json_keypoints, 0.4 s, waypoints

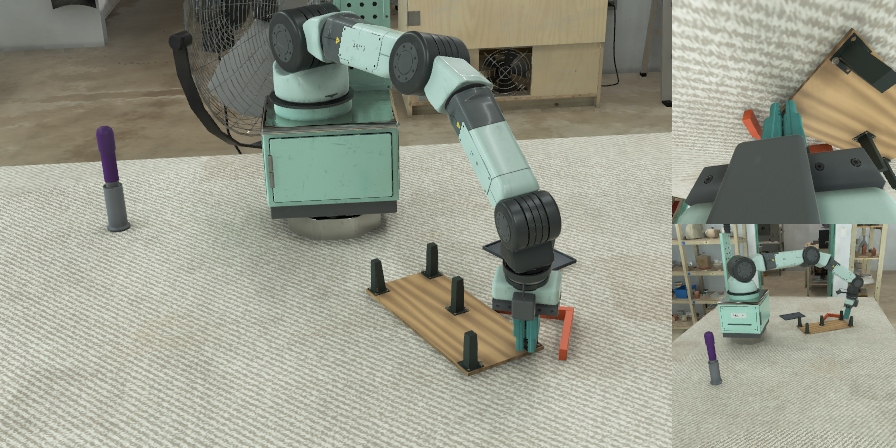R 546 281 34, -17 7 -98, -32 -95 -1, 7. Camera 1819 -7 840, -91 0 -42, 3 100 -4
{"arm": {"points": [565.6, 273.7, 152.5, 550.1, 294.0, 34.6, 541.5, 268.9, 34.3]}}

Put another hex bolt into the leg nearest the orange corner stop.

{"arm": {"points": [563.9, 274.2, 149.1, 548.5, 295.1, 31.2, 539.6, 269.0, 30.9]}}
